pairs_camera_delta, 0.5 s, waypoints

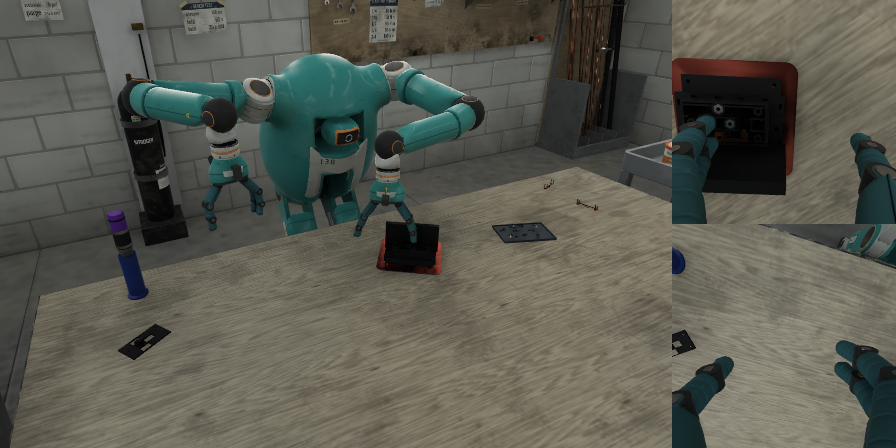R -233 -19 1069, 3 88 47, 74 -34 58, 99, tips 0 -59 145, 12 58 147, -12 58 147. L 131 25 1214, 1 93 36, -98 -7 20, 126, tips 0 75 146, 12 -74 147, -12 -74 147. Base. Camera 664, -3 -88 -47

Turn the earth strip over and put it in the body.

R: position x=+1 y=+1 z=+0 rotation rx=-0.2 ry=+0.0 rz=+0.2 grip=+1 thumb thumb_x=+0 thumb_y=+0 thumb_z=+0 index index_x=+0 index_y=+0 index_z=+0 middle middle_x=+0 middle_y=+0 middle_z=+0 | L: position x=+2 y=-13 z=-5 rotation rx=+0.6 ry=+0.0 rz=+0.2 grip=-21 thumb thumb_x=+0 thumb_y=-14 thumb_z=+0 index index_x=+0 index_y=+14 index_z=+0 middle middle_x=+0 middle_y=+14 middle_z=+0
